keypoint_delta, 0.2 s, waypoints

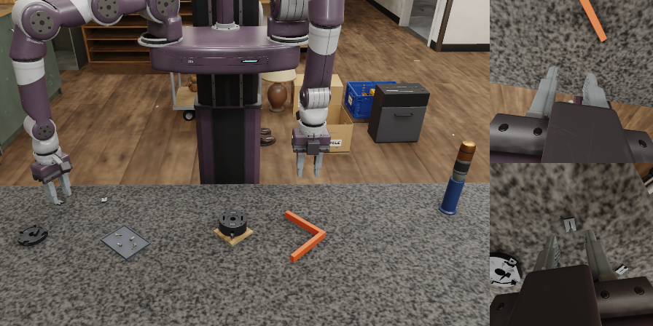R -542 710 971, 0 100 0, 49 0 87, 36. L 174 615 951, 0 100 0, -100 0 -1, 36. Base. Camera 748, 0 53 85, 100 0 0

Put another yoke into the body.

R500501500501500500500500500 L500500500 B500500500
